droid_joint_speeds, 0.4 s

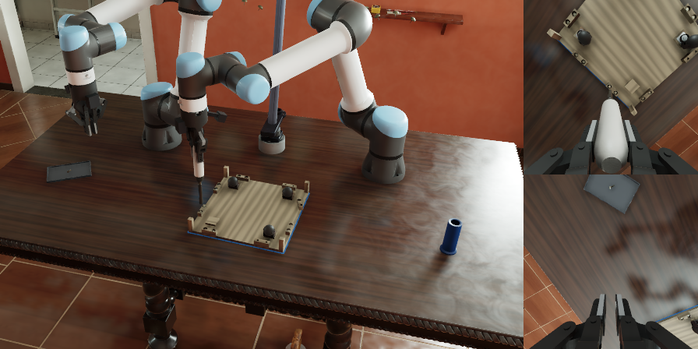R joints -23 -14 113 99 90 -83, 465 -449 276, 0 0 -100, -87 50 0, 11. L joints 43 24 79 102 90 -6, 450 -120 229, 0 1 -100, 75 66 1, 29. Camera 1724 401 1075, -80 -20 -56, -25 97 1

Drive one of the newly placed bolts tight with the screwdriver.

[0.00, 0.00, 0.00, 0.00, 0.00, 0.00, 0.87, -0.03, -0.06, 0.13, 0.07, 0.00, -0.03, 1.00]
